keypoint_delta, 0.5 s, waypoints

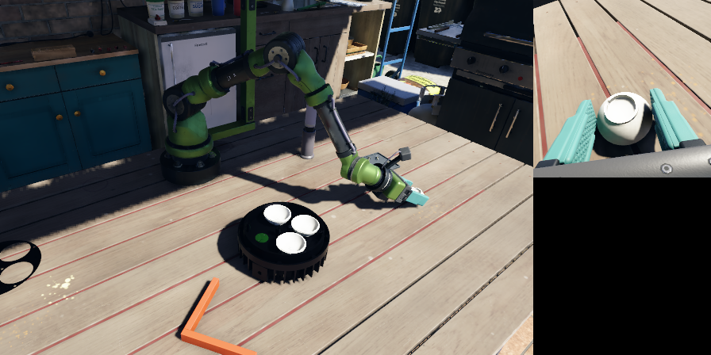R 411 564 807, 85 47 25, 28 0 -96, 59. Camera 590, 2 55 83, 100 -4 0

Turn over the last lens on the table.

R491458490472545487484526502
